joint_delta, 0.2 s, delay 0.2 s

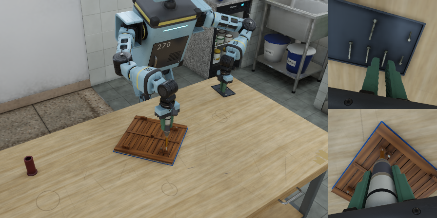R joints 102 39 -81 56 -98 89 16, 628 -380 189, 1 0 -100, 2 -100 0, 31. L joints 93 61 -110 125 -119 68 156, 332 272 31, 0 0 -100, 99 -10 0, 12. Torso joints 457. Base. Camera 1628 -1096 1143, -67 47 -57, 56 83 3

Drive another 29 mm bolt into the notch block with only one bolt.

R491498499498498490500470 L500500500500500500500500 B500500500
